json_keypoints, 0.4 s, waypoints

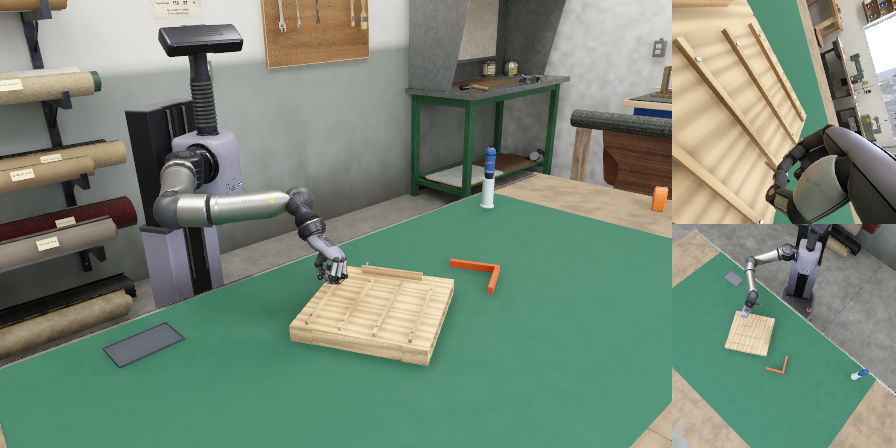R 583 -363 97, -6 -27 -96, 99 -16 -2, 0, tips 15 34 90, 16 45 91, 5 37 58, -8 35 51. Base. Camera 1005 -1321 654, -36 86 -37, 93 37 -4
{"arm": {"points": [590.4, -331.6, 212.8, 573.2, -361.9, 97.5, 593.0, -365.0, 97.1], "thumb": [14.6, 34.3, 89.8], "index": [15.8, 45.4, 90.7], "middle": [5.4, 37.1, 57.5], "ring": [-8.3, 34.8, 51.1]}, "base": [0.0, 0.0, 0.000]}

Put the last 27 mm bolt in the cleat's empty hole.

{"arm": {"points": [633.5, -304.7, 213.7, 615.0, -337.2, 99.2, 634.4, -342.2, 99.3], "thumb": [14.4, 35.0, 90.1], "index": [15.8, 44.5, 90.5], "middle": [5.4, 37.2, 57.7], "ring": [-8.3, 34.7, 50.8]}, "base": [0.1, -0.4, 0.000]}
